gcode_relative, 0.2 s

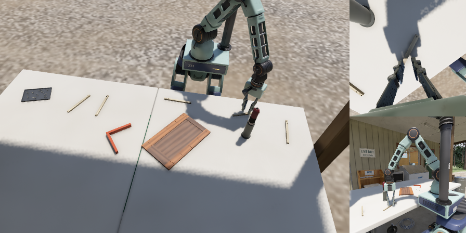R 318 290 37, -1 0 -100, -48 -88 0, 24. Base. Camera 1334 -17 1035, -66 -6 -75, -15 99 5

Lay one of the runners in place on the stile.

G91 G1 X3.8 Y0.8 Z0.0 A0.1 B0.1 C-15.8 S24.4
